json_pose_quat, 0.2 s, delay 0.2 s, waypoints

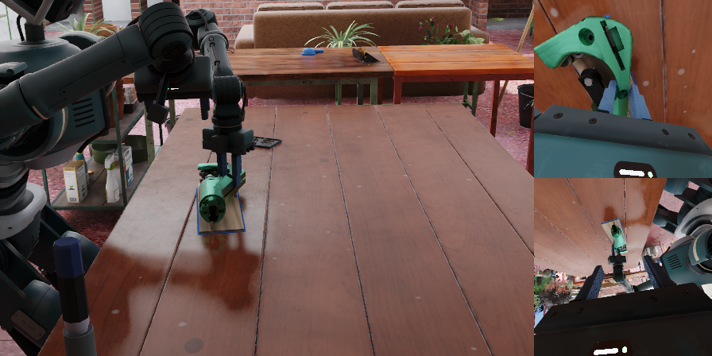R 379 -367 318, -6 70 -71, -100 -9 0, 70. L 420 37 54, 0 0 -100, 88 -48 0, 24. Base. Camera 552 -1442 591, -3 94 -34, 100 2 -2
{"right": {"position": [0.379, -0.367, 0.318], "rotation": [0.257, -0.683, 0.623, 0.281], "gripper": 0.070}, "left": {"position": [0.420, 0.037, 0.054], "rotation": [0.001, 0.859, 0.512, 0.000], "gripper": 0.024}, "base": [0.000, 0.000, 0.000]}

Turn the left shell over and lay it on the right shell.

{"right": {"position": [0.379, -0.366, 0.318], "rotation": [0.260, -0.682, 0.624, 0.280]}, "left": {"position": [0.419, 0.035, 0.054], "rotation": [0.002, 0.860, 0.510, 0.001], "gripper": 0.000}}
